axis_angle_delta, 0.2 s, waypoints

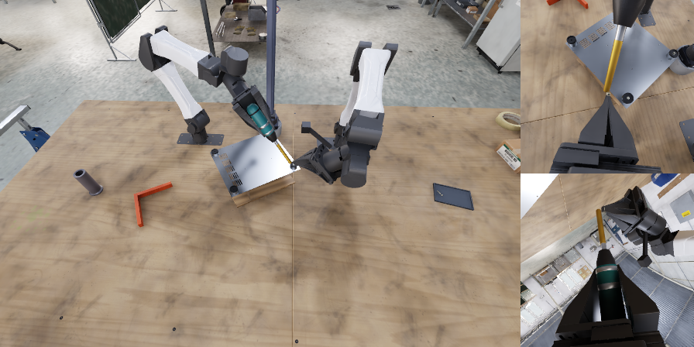R 278 10 255, 81 55 -22, -42 80 44, 33. L 319 99 168, -16 -66 -73, -93 35 -11, 0. Camera 806 51 719, -62 -8 -78, -8 100 -4

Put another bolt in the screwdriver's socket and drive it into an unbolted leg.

right position: 0.0 0.0 0.0; gripper: 2.3
left position: 0.0 0.0 0.0
